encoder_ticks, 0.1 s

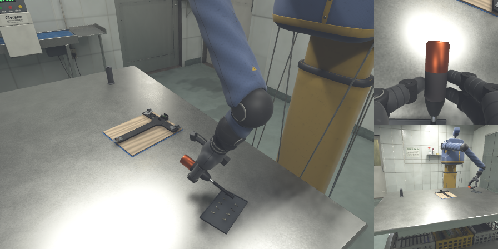R joints 83 -11 -134 74 -77 2 -25, 677 36 94, 0 -49 -87, -92 -33 19, 29, tips 0 -27 176, 15 25 178, -15 25 178. Torso joints 943. Base. Camera 1064 523 669, -48 -69 -54, -82 57 0
2989,1924,528,2893,1174,2076,1768,29,0,-27,176,15,25,178,-15,25,178,943,0,0,2048

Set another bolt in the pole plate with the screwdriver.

2980,1911,520,2870,1172,2078,1757,14,0,-6,169,15,10,174,-15,8,172,943,0,0,2048
